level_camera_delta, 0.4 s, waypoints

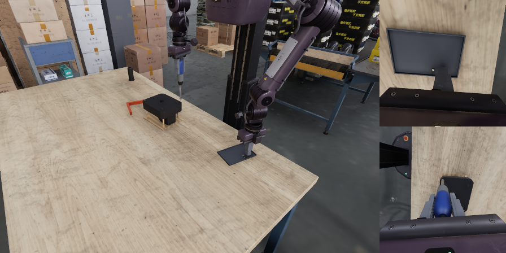R -43 348 1010, 1 100 0, -58 1 -81, 30. L 263 613 721, 1 100 0, 89 0 45, 0. Base. Camera 1394, 1 55 83, 100 -1 0

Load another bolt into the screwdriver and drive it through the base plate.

R500499500500501500470 L504498504500500500500 B500500500
